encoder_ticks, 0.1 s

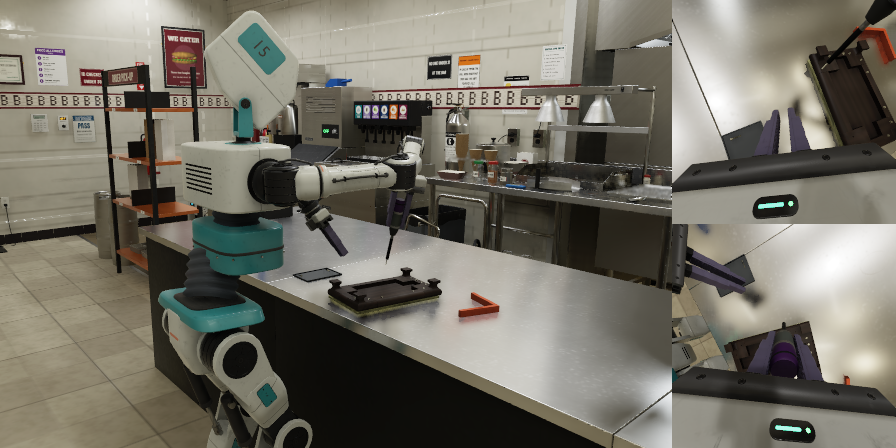R joints 93 21 -81 64 -81 92 -14, 567 -83 219, -4 24 -97, 85 -51 -16, 33. L joints 56 48 -70 120 -128 64 57, 487 94 97, 44 -37 -82, -29 -92 26, 16. Torso joints 339. Base. Camera -669 -1424 588, 58 79 -20, 80 -60 0
3101,2285,1124,2776,1131,3091,1888,33,2689,2594,1252,3410,586,2778,2691,16,339,0,0,2048

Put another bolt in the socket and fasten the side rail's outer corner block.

3132,2229,1078,2737,1087,3121,1992,0,2684,2583,1255,3412,553,2832,2851,12,339,0,0,2048
